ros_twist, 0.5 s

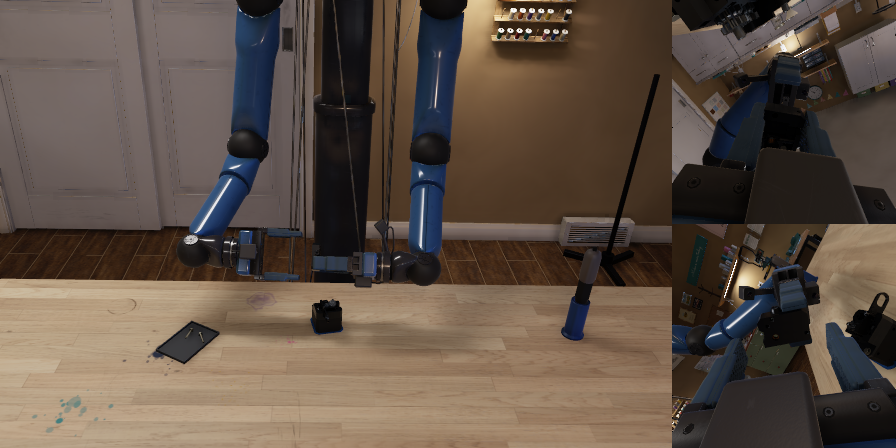R 462 -120 156, 9 100 1, 60 -5 -80, 83. L 477 -67 145, -9 -100 -3, 78 -9 62, 39. Base. Camera 1633 -74 877, -88 3 -48, 2 100 3

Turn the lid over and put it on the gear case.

right_twist: {linear: {x: 0.001, y: 0.008, z: 0.000}, angular: {x: 0.00, y: 0.00, z: 0.01}}
right_gripper: {position: 0.080}
left_twist: {linear: {x: -0.002, y: -0.004, z: 0.001}, angular: {x: -0.04, y: 0.05, z: 0.00}}
left_gripper: {position: 0.029}
cmd_vel: {linear: {x: 0.000, y: 0.000}, angular: {z: 0.000}}
